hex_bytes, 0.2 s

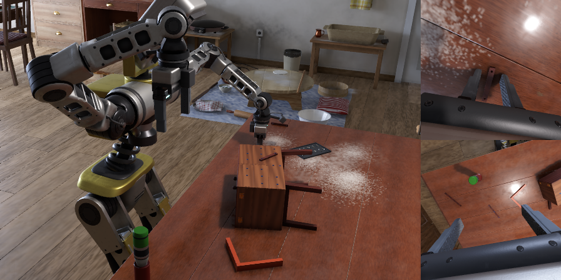R -72 410 1023, 0 100 -1, 38 1 92, 110. L 222 868 1834, 0 100 0, -16 0 -99, 36. Base. Camera 885, 1 41 91, 100 -2 0

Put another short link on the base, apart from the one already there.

800800800800800800000802801823800800800ABE800800800
